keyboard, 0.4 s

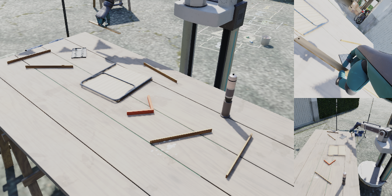R -276 697 1865, 2 100 -2, -62 -1 -78, 0, tips 18 35 105, 19 61 104, 7 33 72, -8 29 65, -17 31 58. Base. Camera 853, 1 56 83, 100 -1 0

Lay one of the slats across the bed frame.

> d38 f21 s74 i1 l1
